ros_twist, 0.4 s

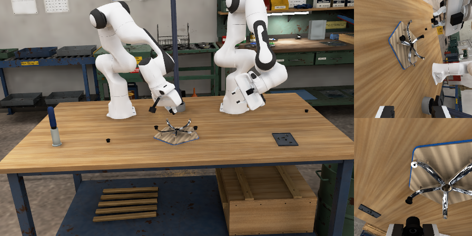R 488 -26 930, -2 42 -91, -80 -55 -24, 21. L 384 312 952, 2 -90 -44, -28 -43 86, 42. Camera 2078 5 1493, -93 -1 -36, 1 100 -4

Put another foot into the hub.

right_twist: {linear: {x: 0.048, y: 0.004, z: -0.081}, angular: {x: -0.78, y: -0.11, z: 0.44}}
right_gripper: {position: 0.001}
left_twist: {linear: {x: -0.059, y: 0.189, z: -0.056}, angular: {x: 0.48, y: -0.25, z: -0.15}}
left_gripper: {position: 0.042}
